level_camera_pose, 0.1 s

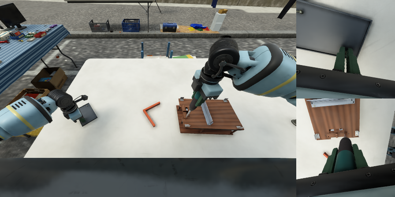R 210 365 280, 1 100 1, 12 1 -99, 33. L -401 589 300, 0 100 0, 65 0 -76, 6. Base. Camera 607, 0 78 62, 100 0 0
R553591320501600501512501401033 L400647325500600500565500424006 B500500500

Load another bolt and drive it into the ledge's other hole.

R553591320501600501512501401000 L401646325500600500565500424005
